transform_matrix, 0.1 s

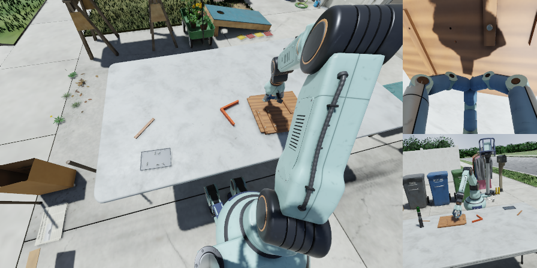R 479 -328 59, 10 -31 -95, 65 74 -17, 0, tips 0 -8 132, 7 4 133, -6 5 132. Base. Head -14 62. Camera 41 194 650, 46 -11 -88, -24 -97 0
matrix: -0.749 0.655 0.101 0.479 0.603 0.737 -0.305 -0.328 -0.274 -0.168 -0.947 0.059; gripper: 0.000; thumb: 0.000 -0.008 0.132; index: 0.007 0.004 0.133; middle: -0.006 0.005 0.132
base: 0.000 0.000 0.000
head: -0.245 1.081

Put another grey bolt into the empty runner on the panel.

matrix: -0.715 0.693 0.090 0.486 0.638 0.700 -0.320 -0.361 -0.285 -0.171 -0.943 0.061; thumb: 0.000 -0.005 0.130; index: 0.001 0.001 0.127; middle: -0.004 0.003 0.131
head: -0.247 1.079
